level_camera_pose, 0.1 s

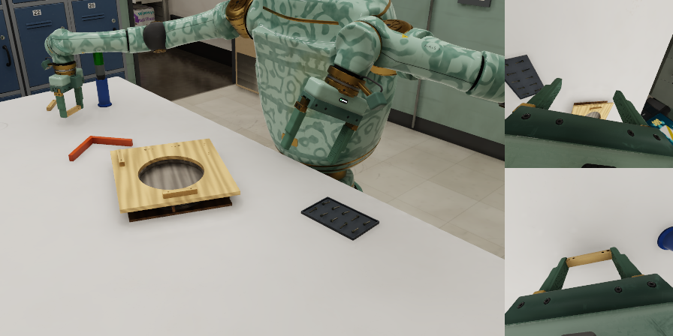R -576 598 1562, 0 100 0, 31 0 95, 77. L 107 408 860, -40 90 -15, -85 -43 -32, 96. Base. Camera 1402, 0 46 89, 100 0 0
R356650641500600500531500595077 L527602465460590485415457468096 B500500500

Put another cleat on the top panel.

R356639641500600500531500595066
